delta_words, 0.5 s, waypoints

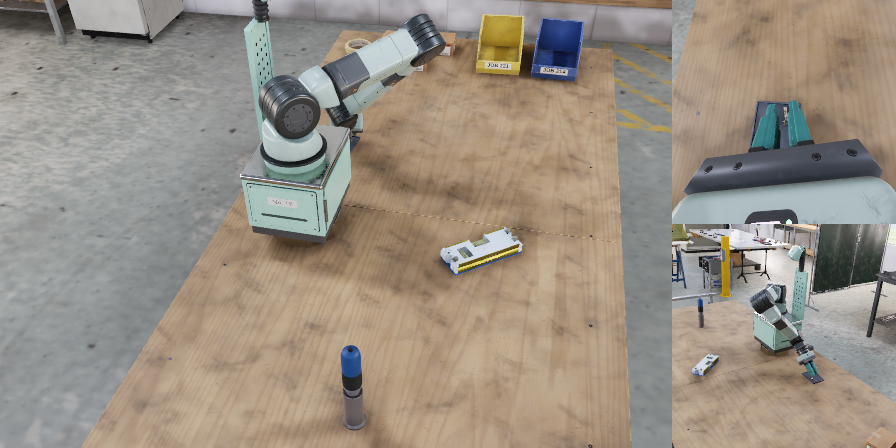R -16 1136 1788, 9 71 70, 99 0 -12, 17. Camera 1183, -3 65 76, 100 5 0

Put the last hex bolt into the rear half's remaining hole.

R left 1 down 26 near 1 tipaway 0
